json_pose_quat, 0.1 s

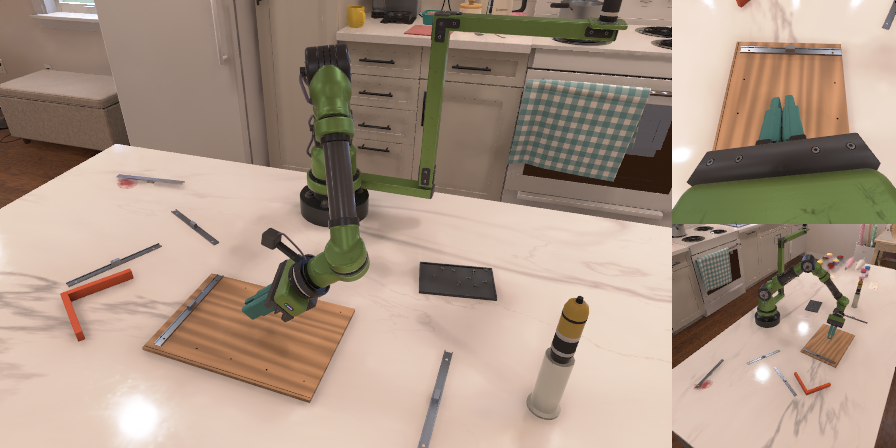R 438 5 54, 5 -76 -64, -98 -15 11, 6. Camera 988 351 632, -79 -28 -54, -33 95 -1
{"arm": {"position": [0.438, 0.005, 0.054], "rotation": [0.311, 0.704, -0.571, 0.286], "gripper": 0.006}}

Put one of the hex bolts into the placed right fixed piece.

{"arm": {"position": [0.456, -0.049, 0.057], "rotation": [0.358, 0.650, -0.580, 0.336], "gripper": 0.000}}
